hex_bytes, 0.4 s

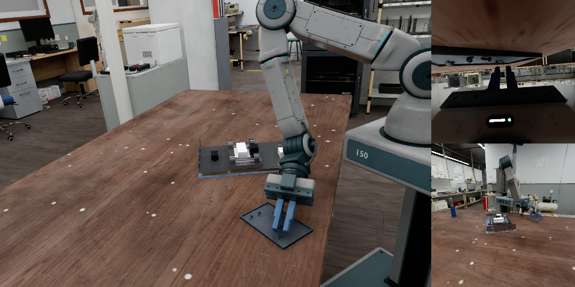R 111 470 590, -36 47 -81, 91 0 -41, 12. Base. Camera 497, -3 40 92, 100 7 0

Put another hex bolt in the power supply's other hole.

80680580487080083EE35800800800
